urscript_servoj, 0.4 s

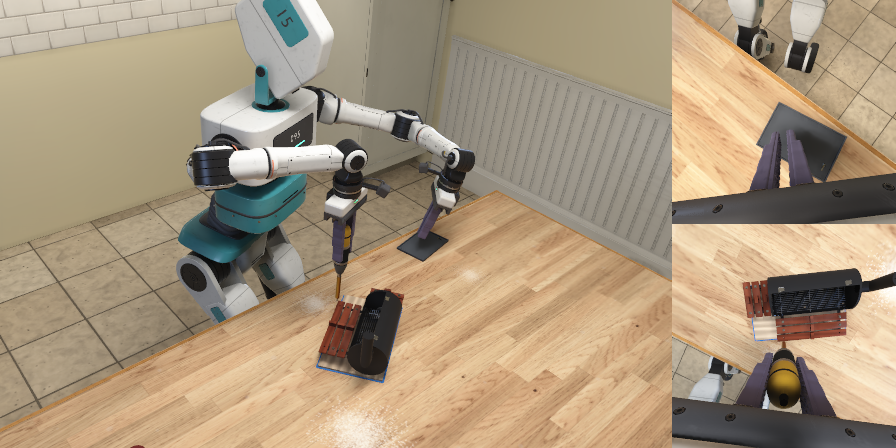R joints 131 45 -118 109 -62 84 56, 414 -210 210, 0 0 -100, 0 -100 0, 36. L joints 76 34 -72 77 -89 103 -112, 486 186 66, -25 -12 -96, -43 90 0, 11. Torso joints 279. Base. Camera 935 -1310 1094, -37 75 -55, 88 48 6
servoj([2.2867, 0.7798, -2.0565, 1.9019, -1.0874, 1.4707, 0.9727]) # right
rq_move(184) # right
servoj([1.3252, 0.5883, -1.2607, 1.3449, -1.5449, 1.7973, -1.9463]) # left
rq_move(234) # left
set_torso([0.279])
set_base([0.000, 0.000, 0.0000])

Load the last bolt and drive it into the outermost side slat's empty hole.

servoj([2.2896, 0.7803, -2.0553, 1.9035, -1.0873, 1.4720, 0.9749]) # right
rq_move(203) # right
servoj([1.3344, 0.6624, -1.2978, 1.4715, -1.6773, 1.7348, -2.1471]) # left
rq_move(240) # left
set_base([0.000, 0.000, 0.0003])
